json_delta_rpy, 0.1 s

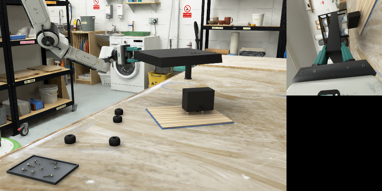R 592 420 202, 96 -27 7, 7 -2 -100, 43. Base. Camera 1252 -825 375, -44 86 -26, 89 45 0

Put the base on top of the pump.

{"arm": {"position": {"x": 10.7, "y": -12.7, "z": -1.4}, "rotation": {"roll": 0.0, "pitch": -0.1, "yaw": -1.7}, "grip": 0.35}}
